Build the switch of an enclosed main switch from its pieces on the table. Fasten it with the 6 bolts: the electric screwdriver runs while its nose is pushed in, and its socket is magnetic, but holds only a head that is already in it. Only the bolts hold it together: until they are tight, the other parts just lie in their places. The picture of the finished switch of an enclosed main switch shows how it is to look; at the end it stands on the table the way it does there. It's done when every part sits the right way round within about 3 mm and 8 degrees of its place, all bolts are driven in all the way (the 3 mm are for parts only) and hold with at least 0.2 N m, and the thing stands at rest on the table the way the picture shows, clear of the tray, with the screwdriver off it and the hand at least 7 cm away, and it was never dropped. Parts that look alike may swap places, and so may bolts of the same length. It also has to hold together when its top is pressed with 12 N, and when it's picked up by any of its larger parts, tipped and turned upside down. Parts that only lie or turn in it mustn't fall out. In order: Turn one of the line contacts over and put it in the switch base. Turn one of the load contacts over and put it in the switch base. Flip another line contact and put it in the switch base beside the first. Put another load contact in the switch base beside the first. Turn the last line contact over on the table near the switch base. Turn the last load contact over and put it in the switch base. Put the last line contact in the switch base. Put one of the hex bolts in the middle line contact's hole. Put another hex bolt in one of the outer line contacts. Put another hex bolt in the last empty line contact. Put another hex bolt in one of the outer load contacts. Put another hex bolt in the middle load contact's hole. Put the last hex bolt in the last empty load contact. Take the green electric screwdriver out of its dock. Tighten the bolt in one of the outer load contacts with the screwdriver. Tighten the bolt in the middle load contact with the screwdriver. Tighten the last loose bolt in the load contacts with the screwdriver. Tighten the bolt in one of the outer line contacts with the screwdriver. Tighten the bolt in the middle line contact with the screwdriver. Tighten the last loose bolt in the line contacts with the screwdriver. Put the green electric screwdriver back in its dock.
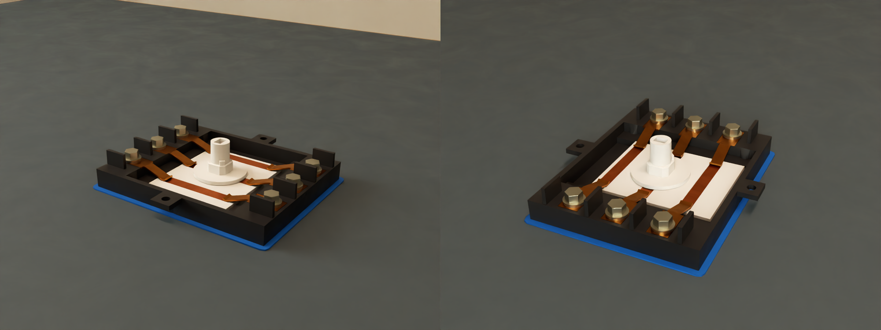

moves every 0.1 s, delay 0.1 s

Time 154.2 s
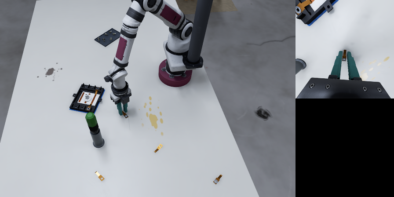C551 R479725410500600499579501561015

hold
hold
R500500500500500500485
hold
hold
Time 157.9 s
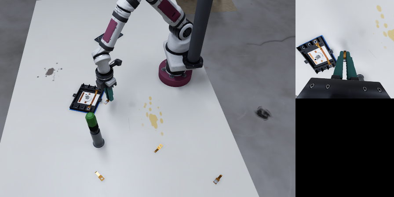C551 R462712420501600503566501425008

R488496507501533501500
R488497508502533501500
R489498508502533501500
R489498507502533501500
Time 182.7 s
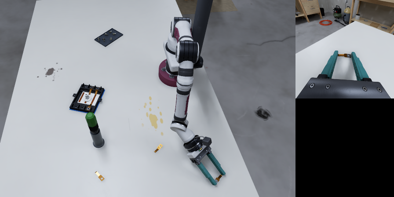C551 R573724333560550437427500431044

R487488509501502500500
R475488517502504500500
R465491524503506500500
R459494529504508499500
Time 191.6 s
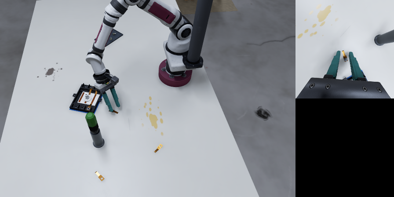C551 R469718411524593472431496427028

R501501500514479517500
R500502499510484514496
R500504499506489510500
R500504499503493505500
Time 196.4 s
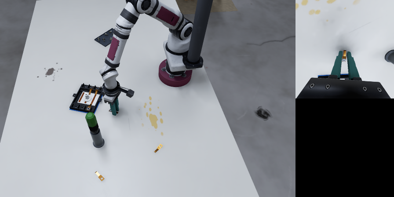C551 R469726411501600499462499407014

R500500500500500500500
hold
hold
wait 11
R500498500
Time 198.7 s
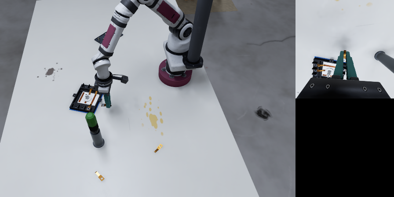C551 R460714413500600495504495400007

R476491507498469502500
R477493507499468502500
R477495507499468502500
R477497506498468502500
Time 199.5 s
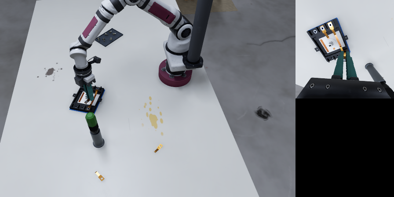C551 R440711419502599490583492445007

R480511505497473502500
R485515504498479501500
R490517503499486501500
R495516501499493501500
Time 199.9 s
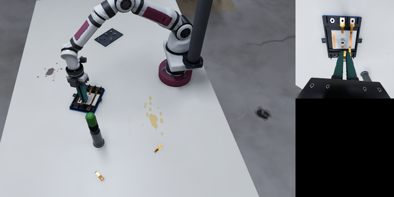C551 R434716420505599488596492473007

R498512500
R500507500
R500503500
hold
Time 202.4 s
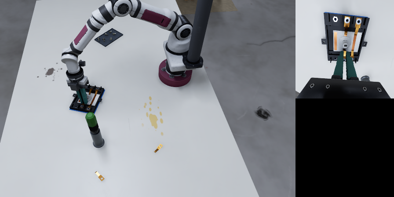C551 R433721420504599488597493477007

R500503500
R500502500
R500502500
R499501499
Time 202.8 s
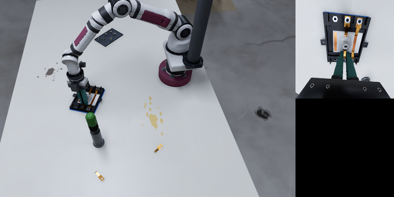C551 R433723420504599488597493477007

hold
R499501499
R499501499500499501500
R499501499501499502500
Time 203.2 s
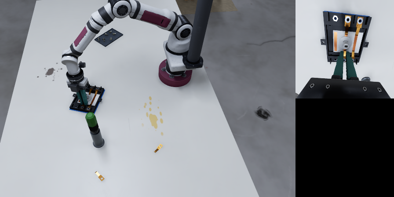C551 R433723420504599488597493477007

R499501500501500503500
R500500500501500504500
R500500500501500503500
R500500500501500502500
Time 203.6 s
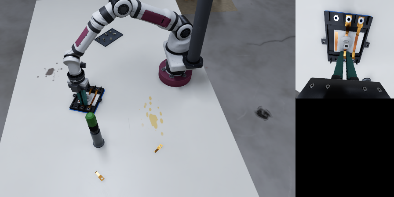C551 R433723420500599489597497477007

R500500500500500502500
R500500500500500501514
R500500500500500500507
hold
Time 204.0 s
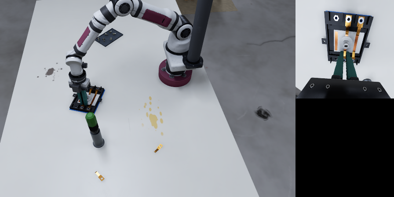C551 R433723420497599489597500477015

hold
hold
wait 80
R500498500
R500493500
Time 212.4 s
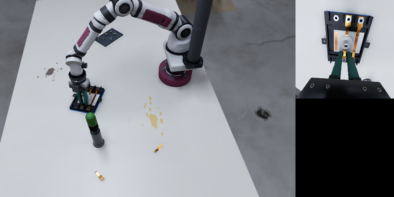C551 R433723420498599489597500477014

R500487499500500500505
R497482495500501501500
R494478488500502502500
R490477477499503504500
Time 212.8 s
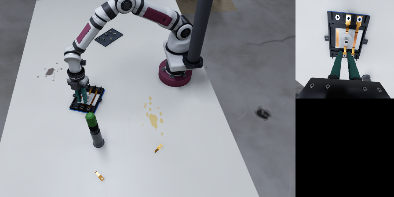C551 R431715418496599489597501476019

R485477465498504506504
R485478457497506507500
R487477453496507507504
R489476451495507507500
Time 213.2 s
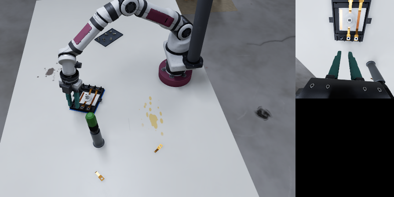C551 R426705401486598487594509468027

R492476451494506507504
R496476451493506506500
R500476451493507505504
R503477450492507505500
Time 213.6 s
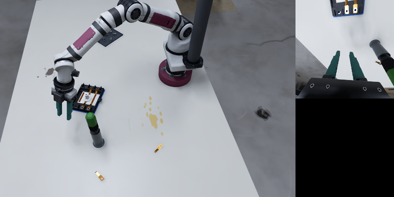C551 R424695380477595481590514458035

R507478449492507504504
R511479450492507503500
R513480451491507503504
R517484451491507502500
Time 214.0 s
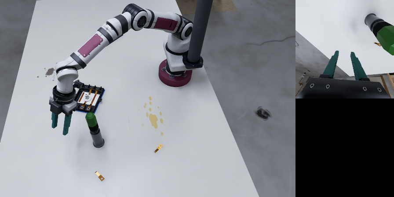C551 R427687361470592475585513448043

R521488451491507500505
R525496454492506499500
R529504458493506497503
R530517468496506496500
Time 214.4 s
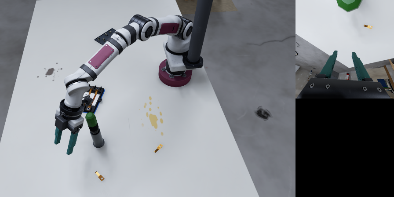C551 R436683342468589468579507439051

R529530478499506494503
R527541488502504493500
R525547496504503492503
R524549501506503492500
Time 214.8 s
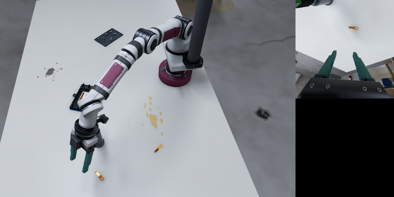C551 R448696334473592471574500433057

R524548504506503493500
R520541504505503495500
R515532504504502496500
R509520503502501497500
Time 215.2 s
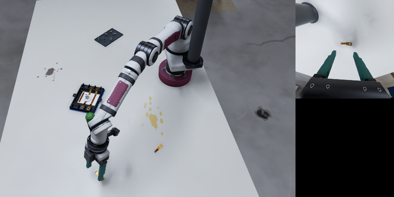C551 R458717335481596480571499429057

R504510501501500499504
R501504500
R500501500
R500500500500500499497
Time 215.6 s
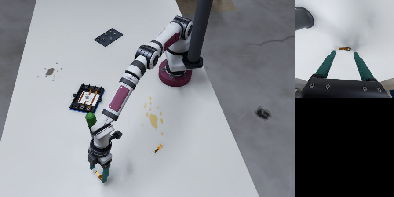C551 R459720335482597481571499429061

hold
hold
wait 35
R500501500
R500502500500500500496
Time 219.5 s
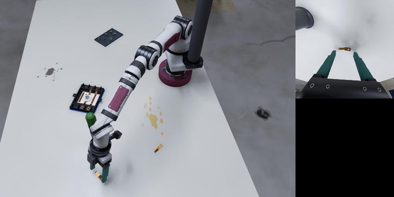C551 R459720335483597481571499429058

R500505500
R499509501500499500500
R499511501
R500510500
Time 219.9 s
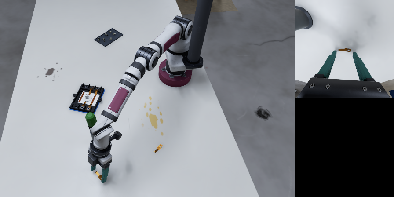C551 R459722336483597481571499430054

R500507500
R500503500
R500501500
R500500500500499501496
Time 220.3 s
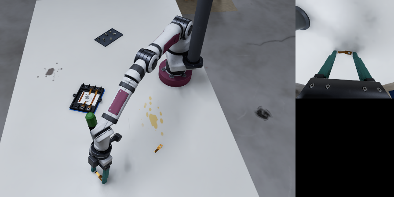C551 R459725336483597481571499430054

R500500500
R500500500500500500500
R500500500500500500496
hold
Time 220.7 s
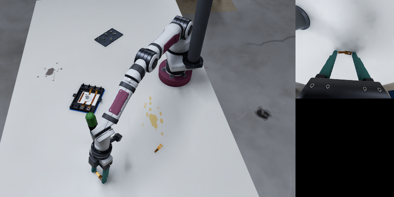C551 R459725336483597481572499430050

R500500499500500500496
hold
R500500500
hold
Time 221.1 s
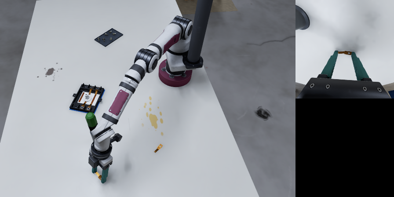C551 R459725335483597481572499430044

R500500500500500500496
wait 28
R500499500
R500498500
R500495500
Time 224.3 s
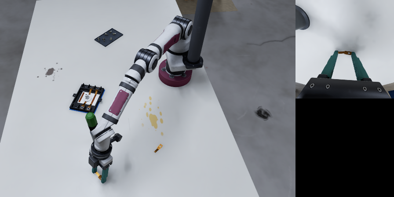C551 R459725335483597481572499430044

R501488499499501500500
R504477500499502500500
R508465501498504501500
R511457505497506501500
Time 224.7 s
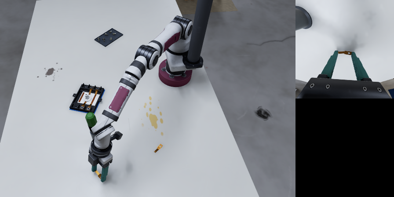C551 R460717335482596480570498429044

R513453511497509502500
R514453518497511502500
R515457527497512502500
R515464536497513502500
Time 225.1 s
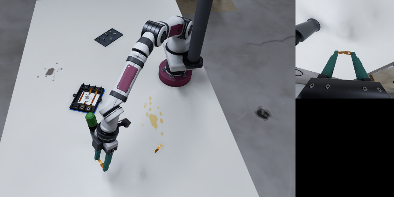C551 R465700340476594477562496421044

R514473543497514501500
R512484547498514501500
R507497549499513501500
R501510548500512500500
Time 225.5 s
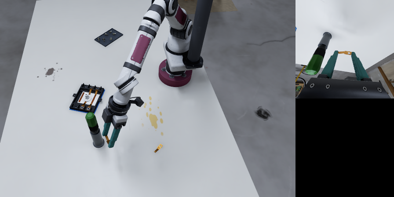C551 R470688357469592476546492411044

R496523545502512499500
R493531543503511499500
R494536542504509499500
R497537541504508497500
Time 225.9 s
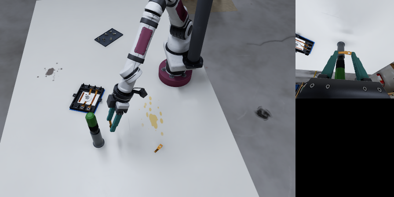C551 R469698378466592483529493404044

R501537540504507496500
R504536539504507495500
R508534537504506495500
R509530531503505495500
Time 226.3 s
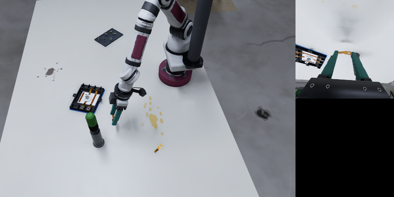C551 R470714395470595492518497402044

R507523521502504496500
R505517513502502497500
R503511506
R501507502
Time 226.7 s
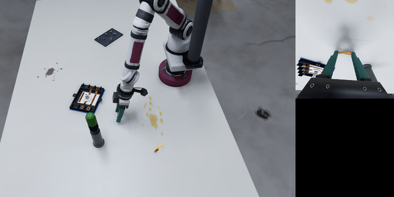C551 R472723403475597495514499401044

R500504500
hold
hold
R500500500500501500514
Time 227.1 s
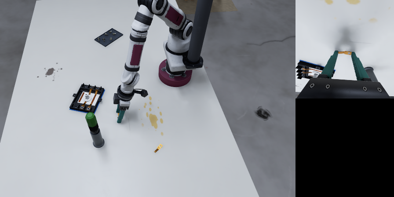C551 R472725404475597496514499401044

R500500500500501500512
R500500500500500500500
hold
hold
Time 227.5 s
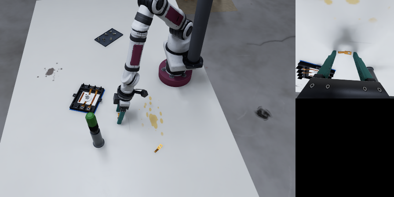C551 R472725404475597496514499401056

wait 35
R500499500
R500496500500501500503
R499491500500503501500
R500489499501508501496
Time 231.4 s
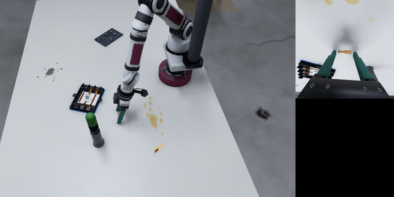C551 R472723404475597496512499401059

R501490499503516501496
R501493498503523501500
R501495498503529502496
R501496498504532503496
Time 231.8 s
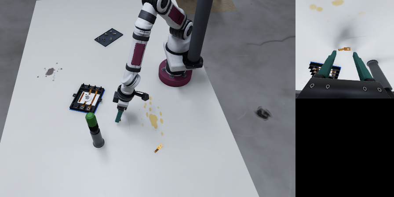C551 R473720403474596508480503402055

R501497498503533504500
R501498498502533504500
R500498498502533504496
R500497498502533504500
